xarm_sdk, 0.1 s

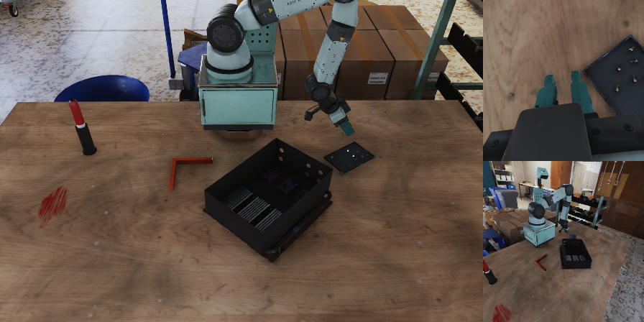R 75 390 43, -6 60 -80, 100 10 0, 23. Camera 1176 1 897, -74 1 -67, 1 100 0
arm.set_servo_cartesian([75.0, 389.7, 42.9, 180.0, -37.0, 95.5])
arm.set_gripper_position(209)

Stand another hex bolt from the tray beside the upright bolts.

arm.set_servo_cartesian([99.1, 395.3, 42.9, 180.1, -42.7, 87.6])
arm.set_gripper_position(223)
